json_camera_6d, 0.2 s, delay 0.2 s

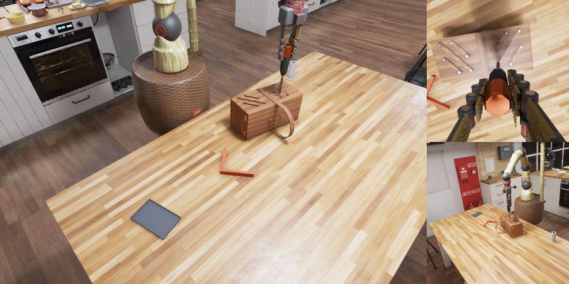R 286 -347 1090, 1 74 68, 92 -27 28, 31. Base. Camera 1587, -2 -74 -67
{"arm": {"position": [0.286, -0.347, 1.090], "rotation": [-0.386, -0.622, 0.681, 0.923, -0.268, 0.277], "gripper": 0.031}, "base": [0.000, 0.000, 0.000]}

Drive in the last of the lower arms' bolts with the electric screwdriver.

{"arm": {"position": [0.269, -0.369, 1.112], "rotation": [-0.386, -0.628, 0.676, 0.923, -0.270, 0.276], "gripper": 0.000}, "base": [0.000, 0.000, 0.000]}
